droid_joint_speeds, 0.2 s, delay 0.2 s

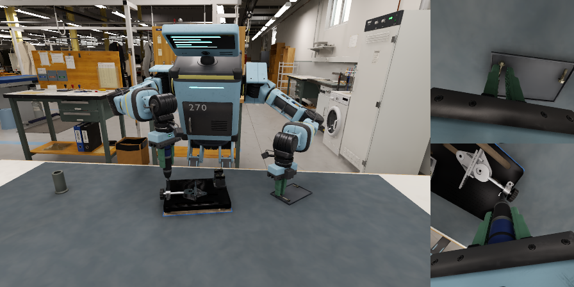R joints 107 19 -78 76 79 -97 -4, 579 -100 924, 0 0 -100, 86 -50 0, 31. L joints 73 51 -57 96 -116 90 -109, 501 329 779, 1 0 -100, -56 83 -1, 13. Torso joints 414. Base. Camera 1337 122 1271, -94 -6 -33, -7 100 1

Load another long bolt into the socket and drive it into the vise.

[-0.01, 0.00, 0.00, 0.00, -0.01, 0.01, 0.00, 1.00, -0.01, 0.00, 0.00, -0.01, -0.01, -0.01, 0.00, 0.88, 0.000, 0.000, 0.000, 0.00]
